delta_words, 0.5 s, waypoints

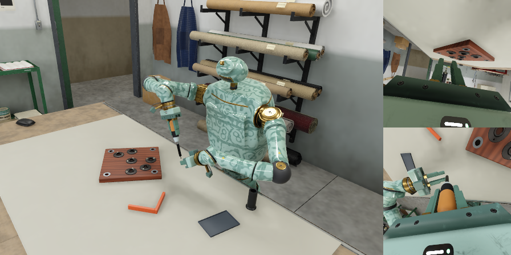R -58 615 1277, 26 92 -30, -61 40 69, 31. L -5 745 1219, -55 54 63, -76 -1 -65, 19. Base. Camera 863, 2 42 91, 100 -4 0

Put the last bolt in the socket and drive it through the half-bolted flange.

R left 93 down 35 away 21 tipaway 12 tipleft 10 close 31 L right 58 up 33 near 59 tipnear 27 cw 19 tipleft 4 open 13
